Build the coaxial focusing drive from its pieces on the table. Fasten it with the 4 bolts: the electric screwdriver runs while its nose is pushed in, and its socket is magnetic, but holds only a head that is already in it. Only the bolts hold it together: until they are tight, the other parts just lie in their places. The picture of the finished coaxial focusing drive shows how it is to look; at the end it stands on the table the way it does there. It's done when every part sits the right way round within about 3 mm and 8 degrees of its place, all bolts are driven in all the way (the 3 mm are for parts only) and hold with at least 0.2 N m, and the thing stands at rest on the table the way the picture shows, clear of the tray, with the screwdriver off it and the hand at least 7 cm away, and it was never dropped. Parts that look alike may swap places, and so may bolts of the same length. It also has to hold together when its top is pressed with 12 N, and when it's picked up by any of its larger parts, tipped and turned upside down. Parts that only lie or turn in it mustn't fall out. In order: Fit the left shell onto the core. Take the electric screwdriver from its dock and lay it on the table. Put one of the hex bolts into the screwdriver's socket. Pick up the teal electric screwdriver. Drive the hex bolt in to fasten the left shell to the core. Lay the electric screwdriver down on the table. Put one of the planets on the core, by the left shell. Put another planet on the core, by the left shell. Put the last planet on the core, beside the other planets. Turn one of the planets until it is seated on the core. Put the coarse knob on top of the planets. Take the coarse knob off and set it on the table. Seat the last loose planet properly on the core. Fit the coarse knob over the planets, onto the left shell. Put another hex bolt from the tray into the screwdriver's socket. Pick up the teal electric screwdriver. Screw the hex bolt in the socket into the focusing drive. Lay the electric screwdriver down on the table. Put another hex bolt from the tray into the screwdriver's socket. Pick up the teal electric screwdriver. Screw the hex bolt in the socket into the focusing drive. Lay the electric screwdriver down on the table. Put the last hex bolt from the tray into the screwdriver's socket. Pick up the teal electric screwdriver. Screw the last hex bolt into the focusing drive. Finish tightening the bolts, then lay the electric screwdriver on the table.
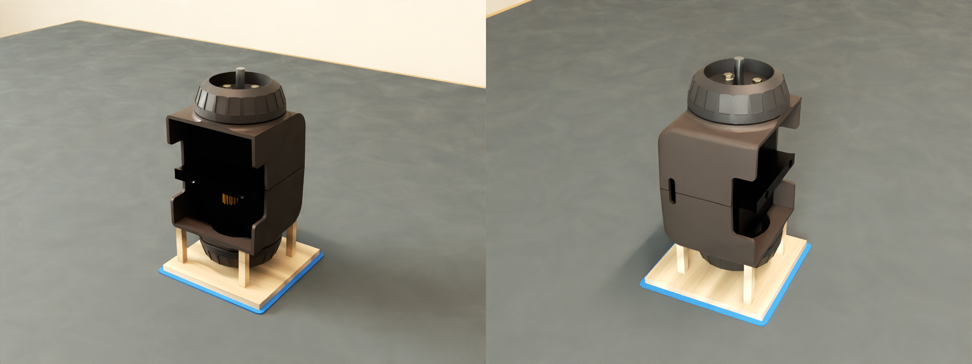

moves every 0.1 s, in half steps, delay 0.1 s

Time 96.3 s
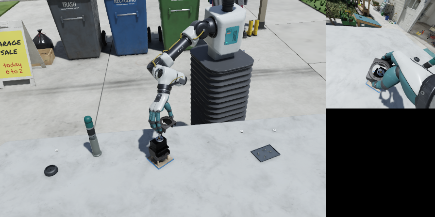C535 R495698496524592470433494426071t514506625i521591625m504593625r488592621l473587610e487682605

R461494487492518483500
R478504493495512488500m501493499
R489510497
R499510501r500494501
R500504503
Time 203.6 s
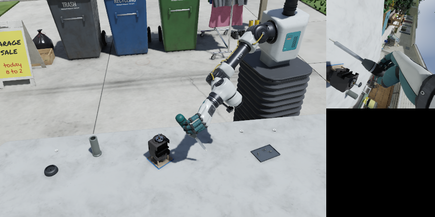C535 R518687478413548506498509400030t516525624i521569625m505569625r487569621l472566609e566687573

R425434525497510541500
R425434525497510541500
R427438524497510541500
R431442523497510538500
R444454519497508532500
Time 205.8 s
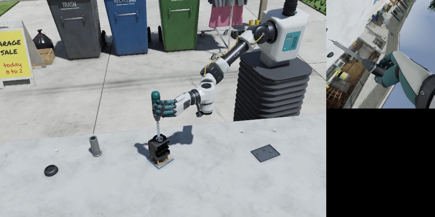C535 R489668486402500518482500402030t515524624i521569625m505569625r487569621l472566609e560681577

hold
hold
Rt499532489
hold
hold
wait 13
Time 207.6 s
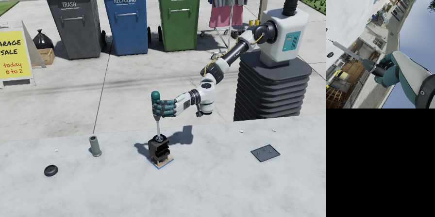C535 R489668486402500518482500402030t515524624i521569625m505569625r487569621l472566609e560681577

hold
hold
hold
Rt500532489
hold
Rt500532488
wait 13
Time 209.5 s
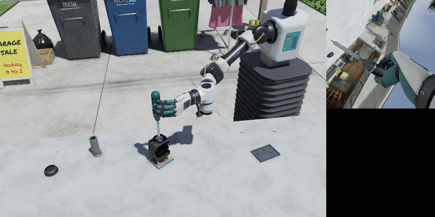C535 R489668486402500518482500402030t515524624i521569625m505569625r487569621l472566609e560681577

hold
hold
hold
hold
hold
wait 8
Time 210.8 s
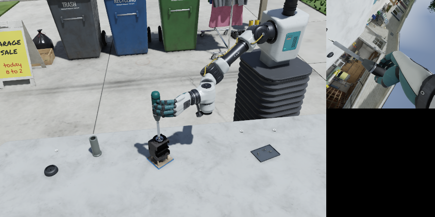C535 R489668486402500518482500402030t515524624i521569625m505569625r487569621l472566609e560681577

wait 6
R496494504
R486498502
R483504502
R489512502
R497516503
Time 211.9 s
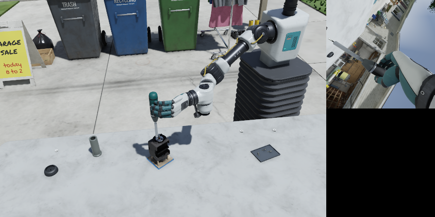C535 R487669486402500518482500402030t515524624i521569625m505569625r487569621l472566609e560681576

R500516506
R501510504
hold
R503496503500500500500
hold
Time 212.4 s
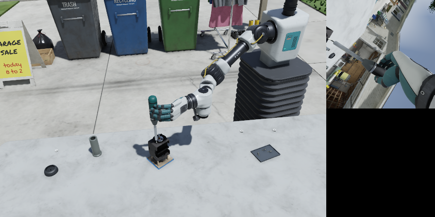C535 R486673486402500518482500402030t515524624i521569625m505569625r487569621l472566609e561683576

hold
R503494506
hold
hold
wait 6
Rt501532489
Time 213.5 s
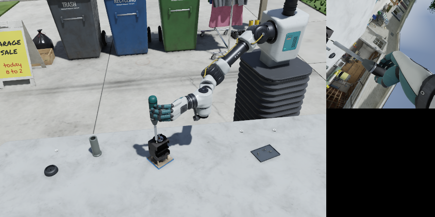C535 R486673486402500518482501402030t515524624i521569625m505569625r487569621l472566609e561683577

hold
Rm500490496
Rr501496499
hold
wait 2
Rm500490497
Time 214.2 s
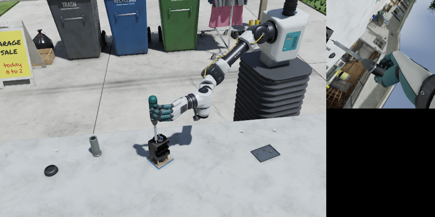C535 R486673486402500518482501402030t516524624i521569625m504569625r488569621l472566609e561683577

hold
Rt500532489
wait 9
Rt499532488
hold
hold
hold
hold
hold
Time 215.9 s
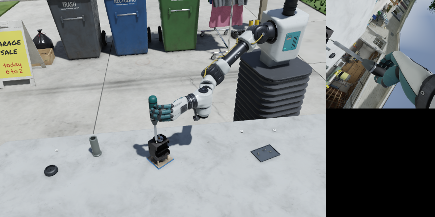C535 R486673486402500518482501402030t515524624i521569625m504569625r488569621l472566609e561683577

hold
hold
hold
hold
hold
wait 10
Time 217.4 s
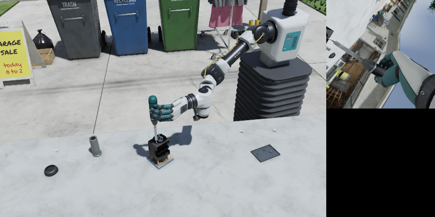C535 R486673486402500518482501402030t515524624i521569625m504569625r488569621l472566609e561683577

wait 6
Rr500497499
hold
hold
hold
hold
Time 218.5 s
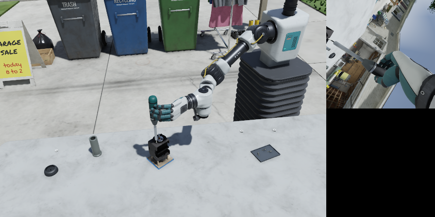C535 R486673486402500518482501402030t515524624i521569625m504569625r488569621l472566609e561683577

hold
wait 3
Rr500497500
hold
hold
Rr500496499
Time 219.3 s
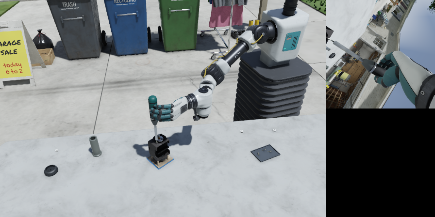C535 R486673486402500518482501402030t515524624i521569625m504569625r488570621l472566609e561683577

hold
hold
hold
hold
hold
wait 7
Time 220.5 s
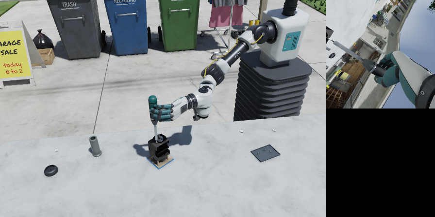C535 R486673486402500518482501402030t515524624i521569625m504569625r488569621l472566609e561683577

hold
hold
hold
hold
hold
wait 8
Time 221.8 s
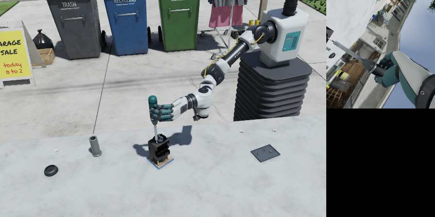C535 R486673486402500518482501402030t515524624i521569625m504569625r488569621l472566609e561683577

hold
hold
Rr500496499
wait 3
R504492507
R504492510
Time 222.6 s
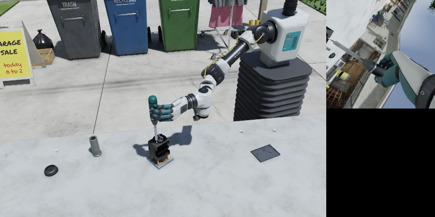C535 R486673486402500518482501402030t515524624i521569625m504569625r487569621l472566609e561683577

R504494510
R504496507
R503498506
R503498503t500531489
hold
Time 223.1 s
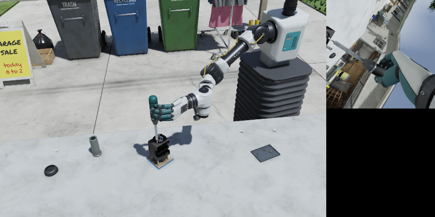C535 R486673487402500518482501402030t515524624i521569625m504569625r487569621l472566609e560682578

R503496503
hold
R503498506
hold
R501498504
R501500504
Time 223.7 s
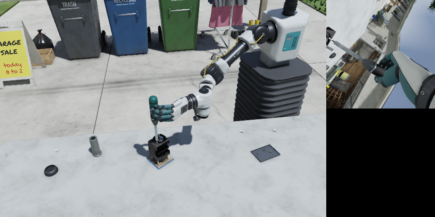C535 R487674487402500518482500402030t515524624i521569625m504569625r487569621l472566609e560683578

hold
R503494503
hold
hold
hold
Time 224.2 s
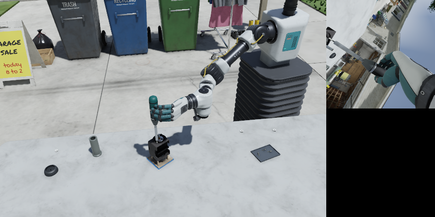C535 R486674487402500518482500402030t515524624i521569625m504569625r487569621l472566609e560683578

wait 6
R501496504
hold
R501498504
hold
R503498503
R503500503
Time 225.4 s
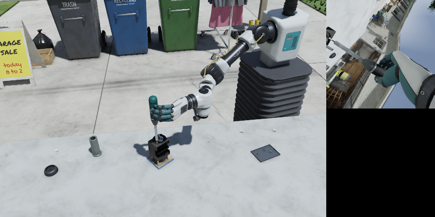C535 R486674487402500518482500402030t515524624i521569625m504569625r487569621l472566609e560683578

hold
hold
R503498503
R503494503
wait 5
Rt501531489
hold
hold
hold
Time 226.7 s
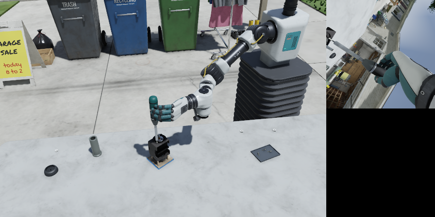C535 R487674487402500518482500402030t515524624i521569625m504569625r487569621l472566609e560683578

hold
hold
hold
hold
hold
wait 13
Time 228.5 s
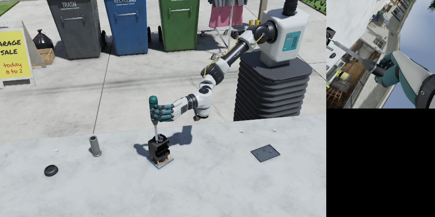C535 R487674487402500518482500402030t515524624i521569625m504569625r487569621l472566609e560683578

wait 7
R501492504
R501490504
Rm500489496
hold
R503490506
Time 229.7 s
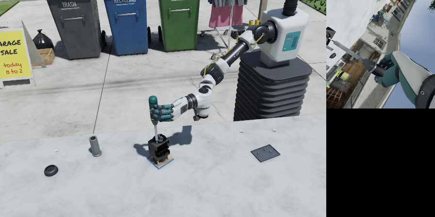C535 R486674487402500518482501402030t515524624i521569625m504569625r487569621l472566609e560683578

hold
hold
R503494503
R503496503
R503500503
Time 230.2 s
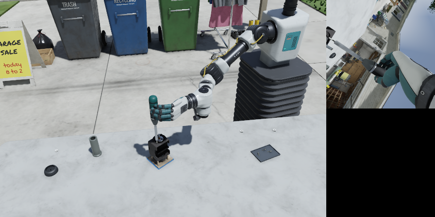C535 R486673487402500518482501402030t515524624i521569625m503569625r487569621l472566609e560682578

R503500506
R503500506
hold
hold
hold
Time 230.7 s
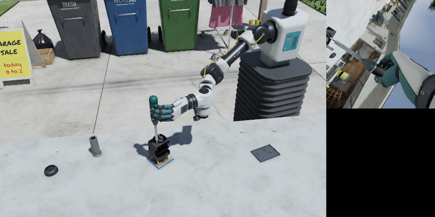C535 R487674487402499518482500402030t515524624i521569625m503569625r487569621l472566609e560683578

hold
hold
hold
hold
hold
hold
hold
Rt500531489
hold
hold
Rm501489496
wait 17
R503494503
R501490501
R501488504
R501488504
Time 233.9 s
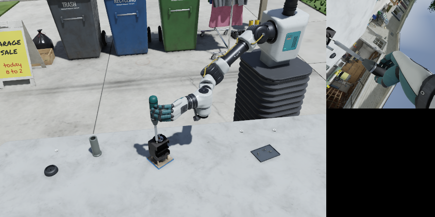C535 R486674487402500518482500402030t515524624i521569625m504569625r487569621l472566609e560683578

hold
R503490506
hold
R503494506
R501496504
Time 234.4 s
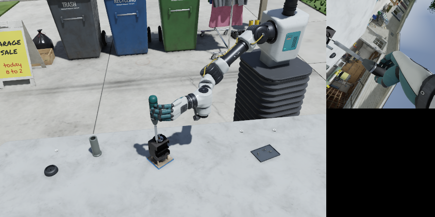C535 R486673487402500518482501402030t515524624i521569625m504569625r487569621l472566609e559682578

R501498504
R501498504
R504498504
R504498504
hold
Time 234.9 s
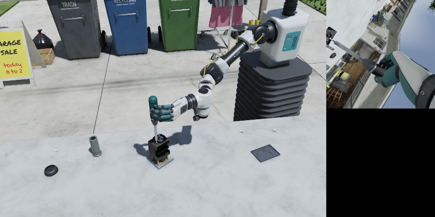C535 R486674487402500518482501402030t515524624i521569625m504569625r487569621l472566609e559682578

Rt499531489
R501494504
hold
hold
hold
hold
hold
hold
hold
hold
hold
hold
hold
hold
hold
Rm501490496
hold
hold
hold
hold
hold
hold
hold
hold
hold
hold
hold
hold
Rm500490497
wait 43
Ri499481494
hold
hold
hold
R501496504
R501498504
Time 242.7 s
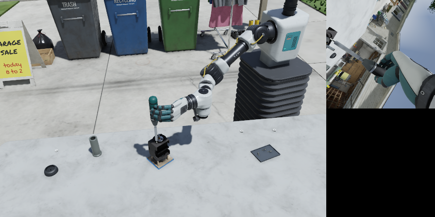C535 R486674487402500518482501402030t515524624i520569625m504569625r487569621l472566609e560683578

hold
R504498504
R504498504
hold
R501498504
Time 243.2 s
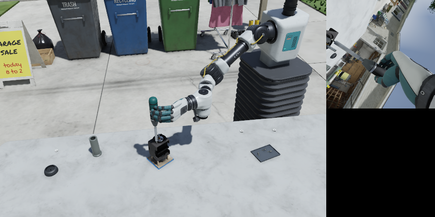C535 R486675487402500518482501402030t515524624i520569625m504569625r487569621l472566609e560683578

hold
R503498503i500481494
R503496503
hold
hold
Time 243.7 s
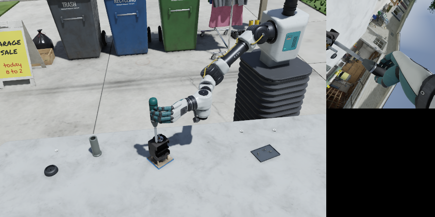C535 R486676487402500518482501402030t515524624i521569625m504569625r487569621l472566609e560683578

R504496504
hold
hold
R501498504
hold
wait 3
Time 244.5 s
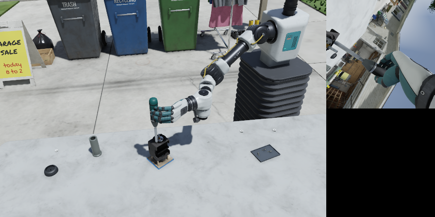C535 R486676487402500518482500402030t515524624i521569625m504569625r487569621l472566609e560683578

R503500503
hold
Rt500531489
hold
hold
R501500504
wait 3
R501500501
hold
R503502503
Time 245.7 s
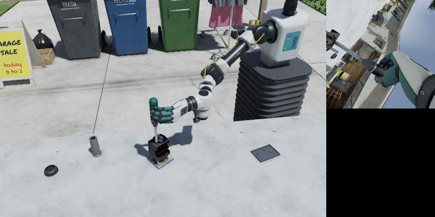C535 R486677487402499518482500402030t514524624i521569625m504569625r487569621l472566609e560684578

hold
R501502504501500499500
hold
hold
hold
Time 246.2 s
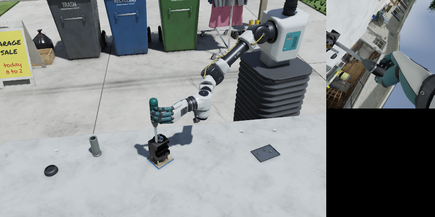C535 R486677487402500517483500402030t514524624i521569625m504569625r487569621l472566609e560684578

Rt501531489
R501502504
hold
hold
R501502501
